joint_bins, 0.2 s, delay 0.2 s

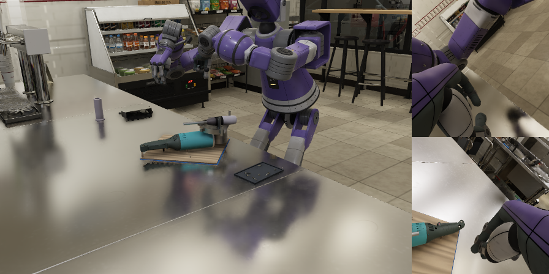R joints 80 49 -23 120 58 -101 32, 510 -230 256, 0 1 -100, 98 17 0, 0, tips 13 55 120, 21 48 124, 2 48 123, -10 43 56. L joints 113 12 -72 99 111 -70 -39, 356 -149 255, -5 -14 -99, 54 83 -14, 5, tips 17 -32 106, 18 -62 108, 6 -43 74, -10 -40 66. Torso joints 377. Base. Camera 1561 880 572, -72 -61 -34, -64 77 -2

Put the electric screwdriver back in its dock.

128 128 128 128 128 128 128 0 128 128 128 128 128 128 128 128 128 128 128 128 128 128 128 128 128 128 128 13 128 128 128 128 128 128 128 128 128 128 128 128 128 134 153 128
